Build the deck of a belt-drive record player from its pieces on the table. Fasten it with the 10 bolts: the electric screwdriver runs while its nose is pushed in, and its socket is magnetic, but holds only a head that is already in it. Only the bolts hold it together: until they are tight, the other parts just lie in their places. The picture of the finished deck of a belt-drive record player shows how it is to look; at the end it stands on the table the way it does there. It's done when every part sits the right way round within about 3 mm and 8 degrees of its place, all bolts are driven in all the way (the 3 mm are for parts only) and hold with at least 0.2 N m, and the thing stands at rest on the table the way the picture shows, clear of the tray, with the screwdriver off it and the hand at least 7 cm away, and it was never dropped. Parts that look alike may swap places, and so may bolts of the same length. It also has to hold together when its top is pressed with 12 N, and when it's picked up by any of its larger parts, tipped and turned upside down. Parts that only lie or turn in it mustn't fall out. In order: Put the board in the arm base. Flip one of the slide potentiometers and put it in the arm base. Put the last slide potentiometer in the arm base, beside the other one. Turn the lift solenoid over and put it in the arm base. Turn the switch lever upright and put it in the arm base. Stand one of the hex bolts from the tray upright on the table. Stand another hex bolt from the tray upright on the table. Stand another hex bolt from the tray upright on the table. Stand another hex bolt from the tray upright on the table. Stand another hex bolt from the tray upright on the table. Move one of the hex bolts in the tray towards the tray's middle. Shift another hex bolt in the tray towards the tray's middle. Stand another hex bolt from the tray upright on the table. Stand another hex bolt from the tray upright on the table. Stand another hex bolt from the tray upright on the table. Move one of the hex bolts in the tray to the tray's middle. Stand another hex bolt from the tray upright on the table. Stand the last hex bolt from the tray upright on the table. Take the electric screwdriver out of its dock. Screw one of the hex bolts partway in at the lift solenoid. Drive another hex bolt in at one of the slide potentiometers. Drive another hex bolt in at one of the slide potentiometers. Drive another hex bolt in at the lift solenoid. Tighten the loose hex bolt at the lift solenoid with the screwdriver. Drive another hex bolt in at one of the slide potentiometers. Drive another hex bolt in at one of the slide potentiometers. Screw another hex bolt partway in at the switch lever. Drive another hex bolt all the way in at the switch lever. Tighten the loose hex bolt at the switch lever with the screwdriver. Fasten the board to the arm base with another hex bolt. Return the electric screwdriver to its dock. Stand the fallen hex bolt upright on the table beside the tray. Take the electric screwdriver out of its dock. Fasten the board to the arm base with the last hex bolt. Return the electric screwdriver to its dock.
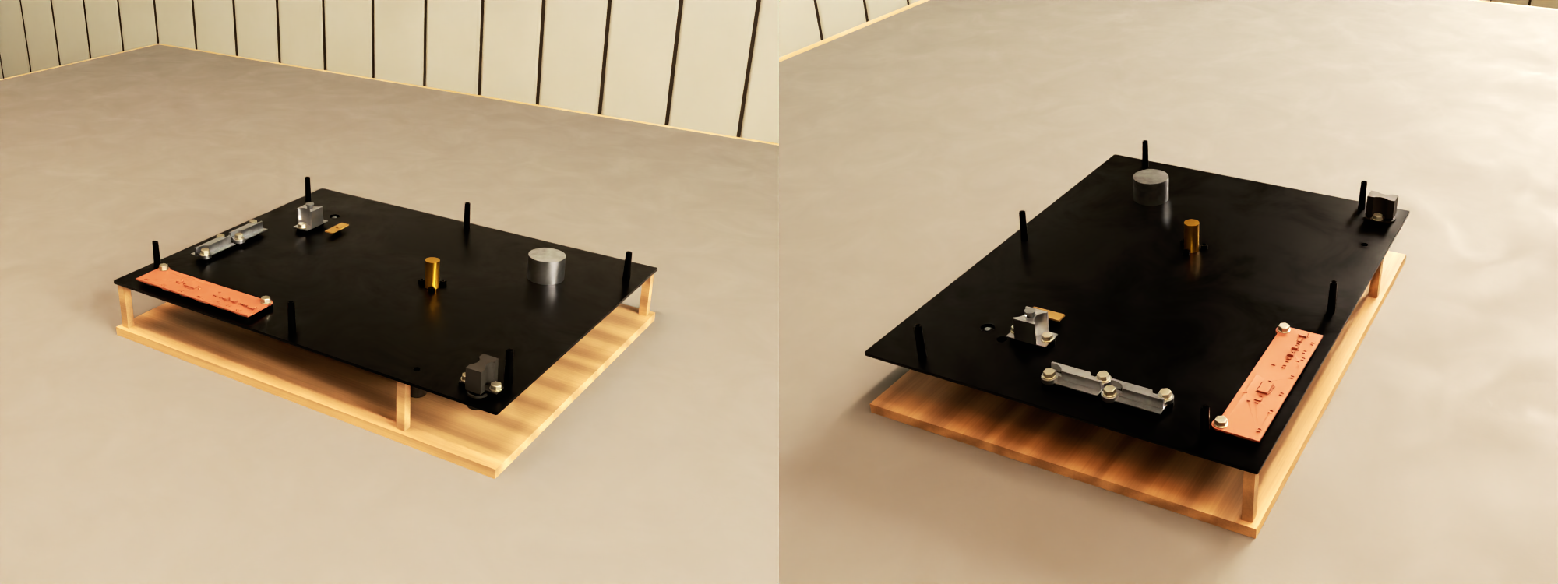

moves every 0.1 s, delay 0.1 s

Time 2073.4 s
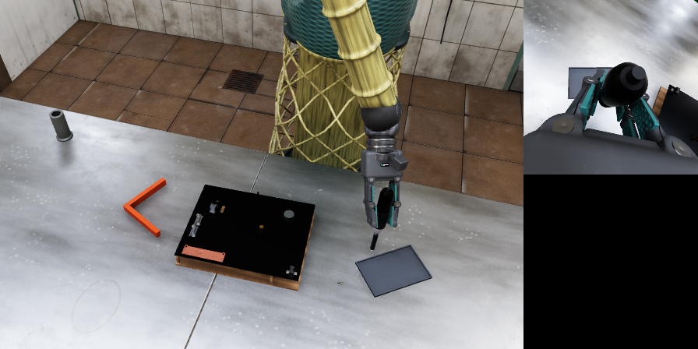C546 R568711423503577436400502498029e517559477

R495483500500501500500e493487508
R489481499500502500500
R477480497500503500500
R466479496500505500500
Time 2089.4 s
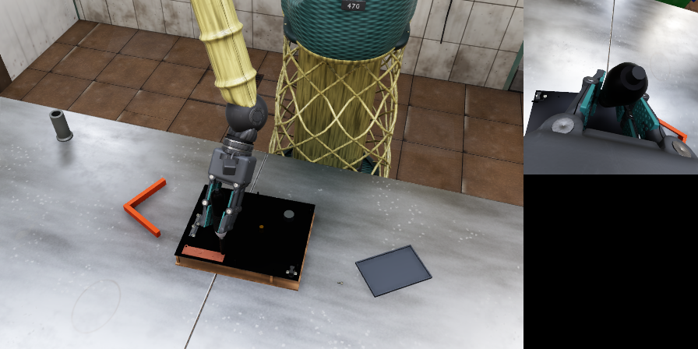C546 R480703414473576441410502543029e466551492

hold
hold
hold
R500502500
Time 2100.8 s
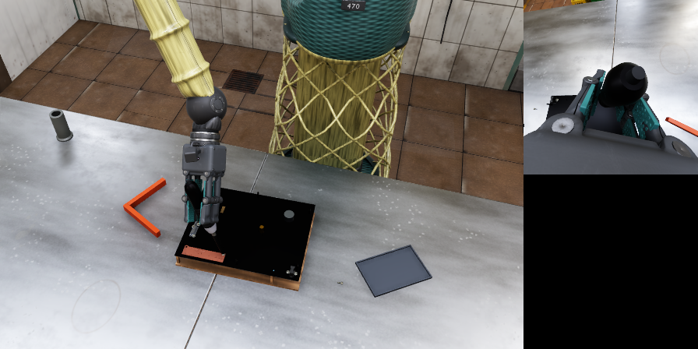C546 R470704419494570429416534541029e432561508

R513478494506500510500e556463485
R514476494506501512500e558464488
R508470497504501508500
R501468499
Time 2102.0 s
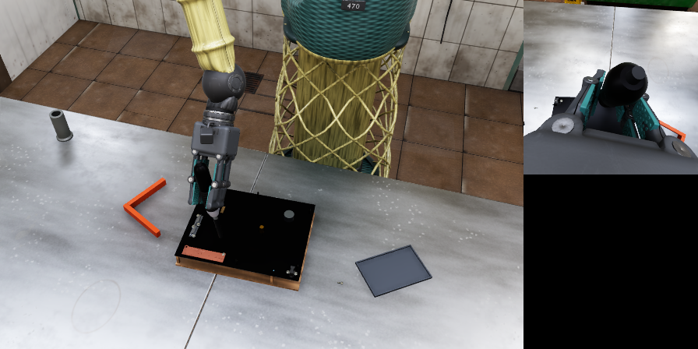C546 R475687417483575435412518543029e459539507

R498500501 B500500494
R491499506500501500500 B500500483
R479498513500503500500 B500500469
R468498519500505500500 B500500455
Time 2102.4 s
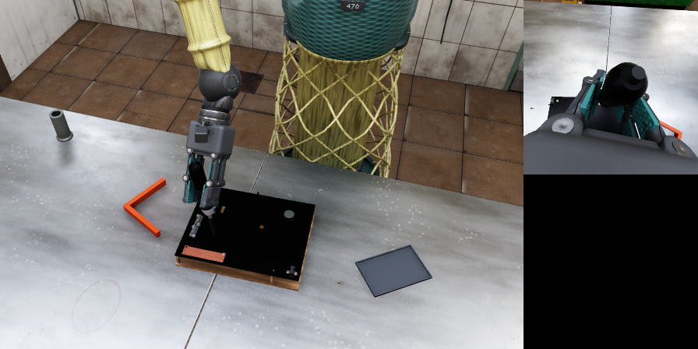C546 R469688419481575436413517546029e456539510

R465499523500506500500e474500521 B500500444
R468499524500505500500 B500500435
R474499523500505500500 B500500429
R482498519500504500500 B500500425
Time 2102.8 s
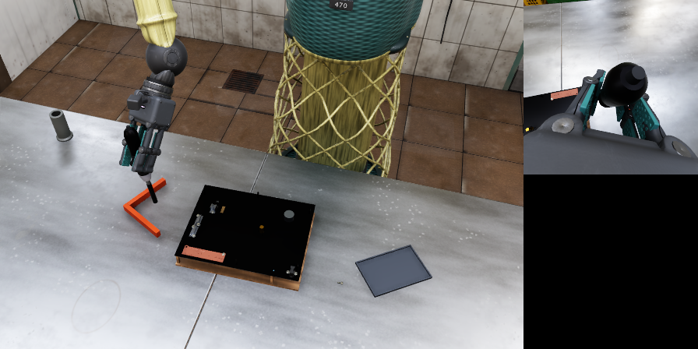C546 R430688448467575442426517565029e435539538

R490498513 B500500425
R497498507500501501500 B500500428
R502499499 B500500434
R507499490500499500500 B500500443
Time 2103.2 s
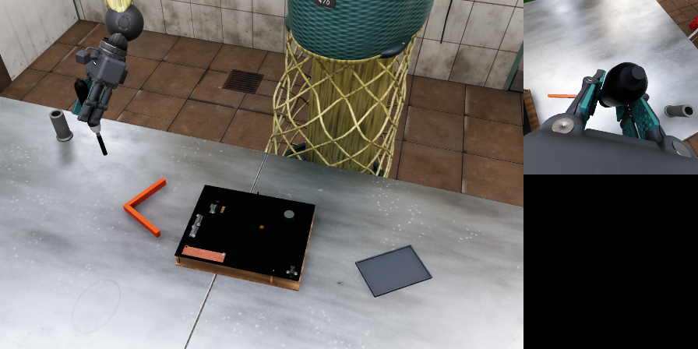C546 R396687489454575452444518581029e423539574

R512499481500497500500 B500500454
R516499473500496500500 B500500467
R519499466500495500500 B500500481
R521499462500495500500
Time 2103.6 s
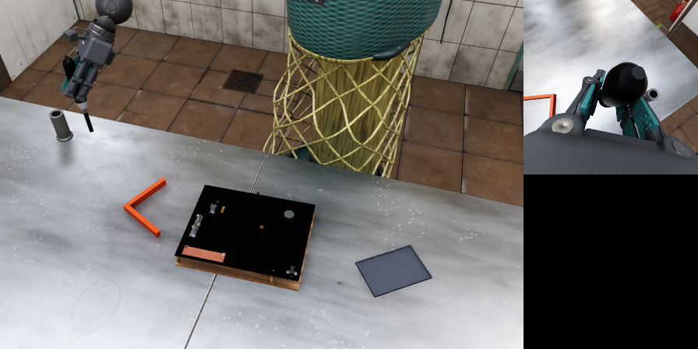C546 R386688507449575457453518587029e422539589

R520499464500495500500
R516498474500496500500
R509498486500497500500
R505498494
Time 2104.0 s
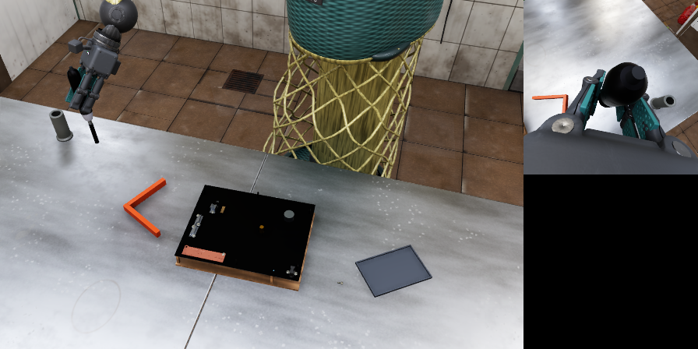C546 R392688495451575455449517584029e427539579

R502499498
hold
hold
hold
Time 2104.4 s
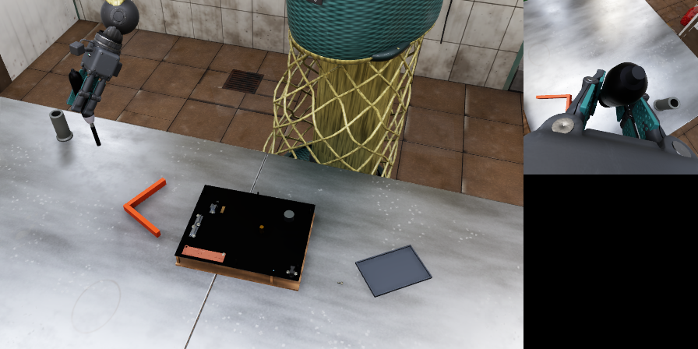C546 R393687493452575454447518583029e427539578

hold
hold
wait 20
R498496503
R493491508501501501500
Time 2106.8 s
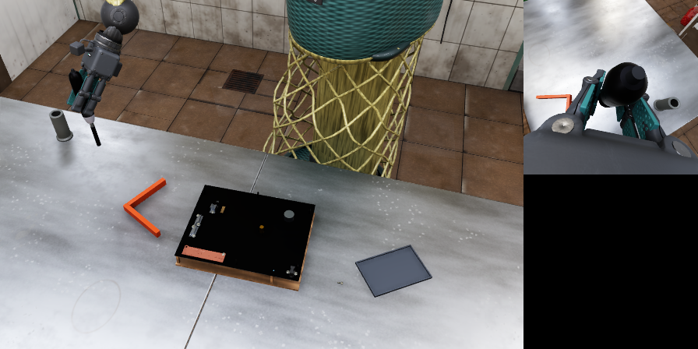C546 R393687493452575454447518583029e427539578

R485488516502502501500
R475489524503503501500
R467492529504504502500
R464495532504504502500
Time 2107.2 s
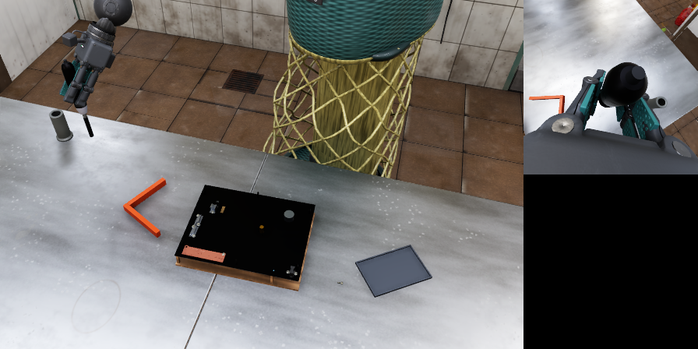C546 R387684499450575457449515585029e430535581

R464496532504504502500
R464498533504505502500e498499509
R464501533504505502500
R464504533504504502500
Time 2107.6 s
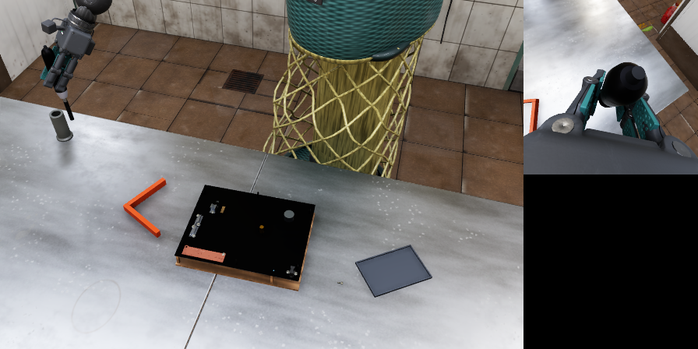C546 R371683513446576464454509588029e430533586

R469505529504503502500
R477505523503503502500
R486506516502503502500
R491506509
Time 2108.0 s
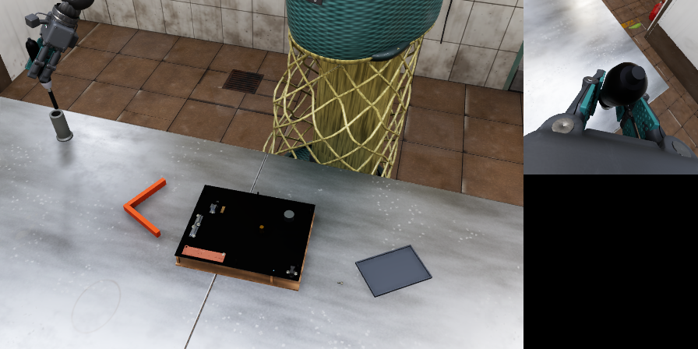C546 R358685526443577471458503591029e427535588

R495505505
R498502502
hold
hold
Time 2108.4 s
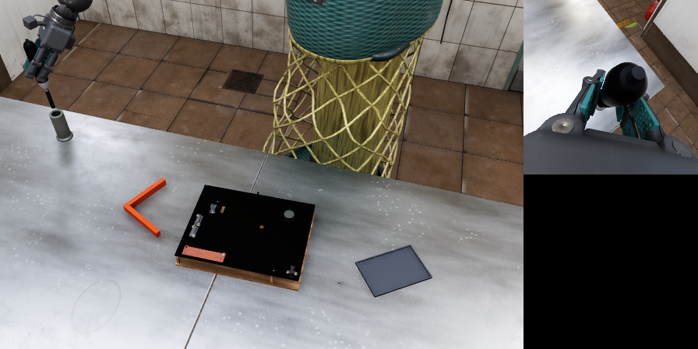C546 R355688529442576472459502591029e424537589

hold
hold
hold
hold
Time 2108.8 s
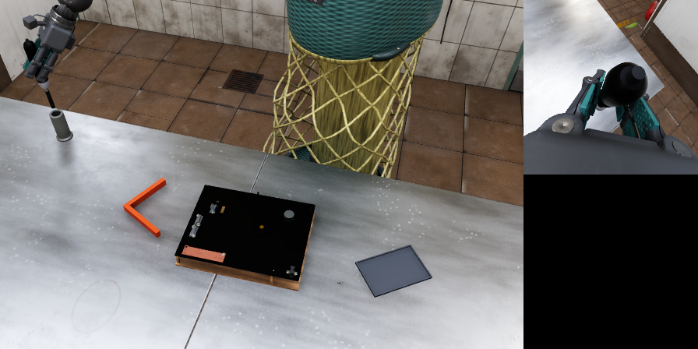C546 R355688529442576472460502591029e424537589

hold
hold
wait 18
R501501500
R502507500
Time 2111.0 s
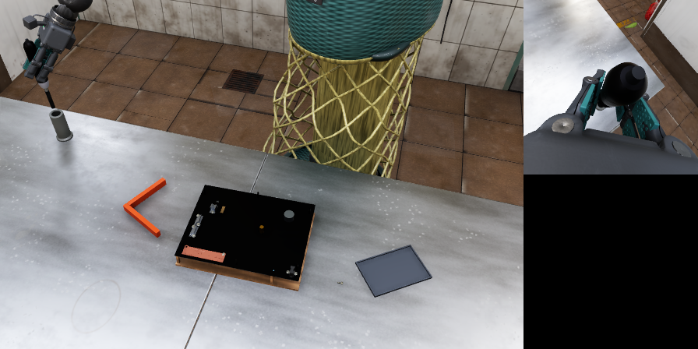C546 R355688529442576472460502591029e424537589

R502515500
R501523500
R501528500
R501529500
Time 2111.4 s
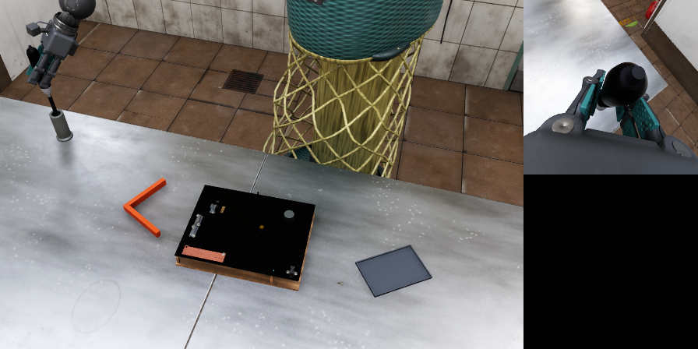C546 R355694529442576473460502591029e420542589

R501526500
R501520500
R501514501
R502509501
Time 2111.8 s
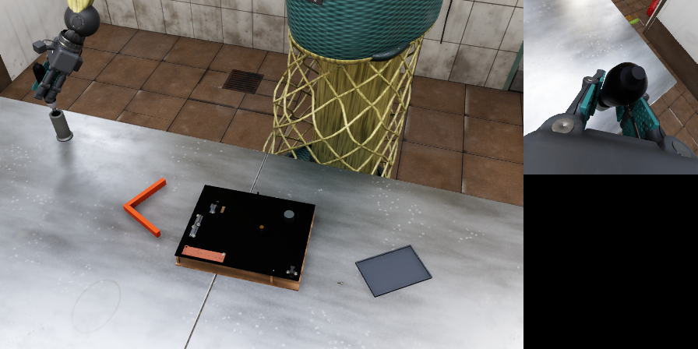C546 R355706529442576473460502591029e413551588

R502506500e495507501
hold
hold
hold
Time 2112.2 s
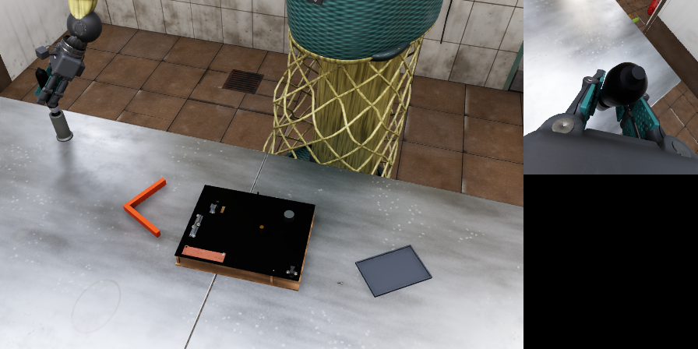C546 R355709529442576472460502591029e411554588

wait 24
R501499500
R500501499
R500502499
R500503500
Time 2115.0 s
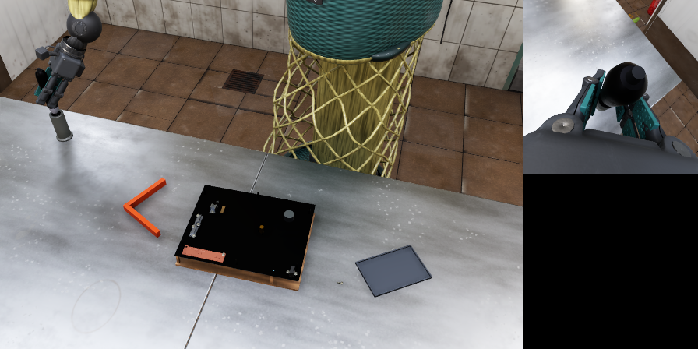C546 R355709528442576472460502591029e410555588

R501503500
R501503500
R501503500
R501503500
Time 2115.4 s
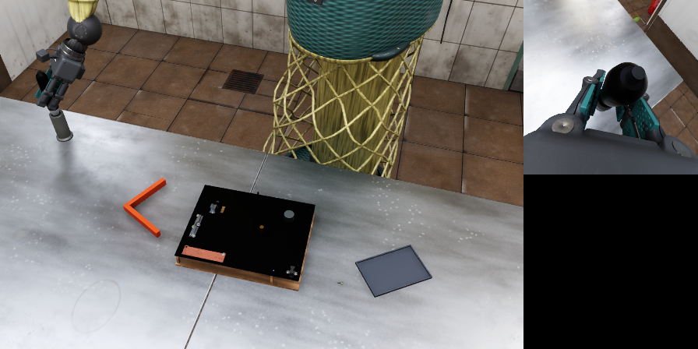C546 R355711528442576472459502591029e410556588

R501503500
R501502500
R501501500
R501501500
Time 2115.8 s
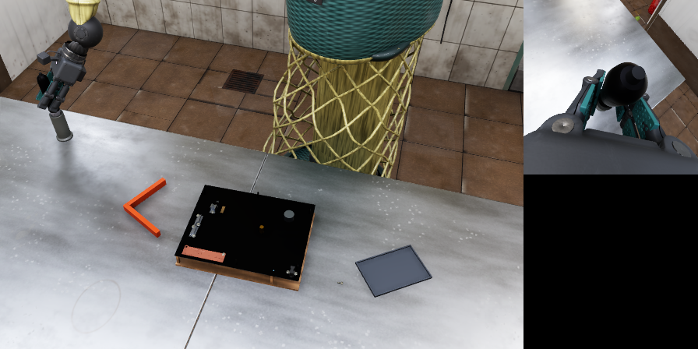C546 R355713528442576472460502591029e409558587

R501501500
R500501500
R501499500
hold
hold
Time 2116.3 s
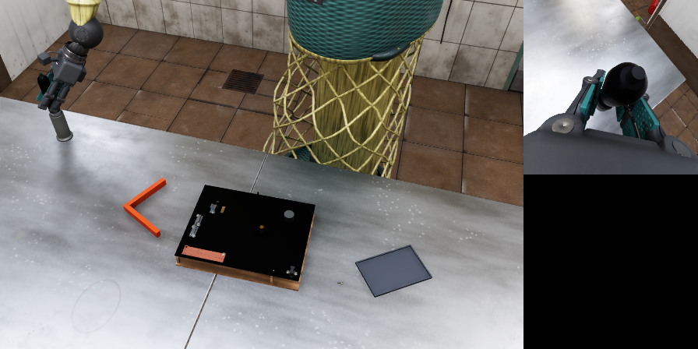C546 R355713528442576472460502591029e408558587

hold
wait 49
R500499500500500500533
hold
hold
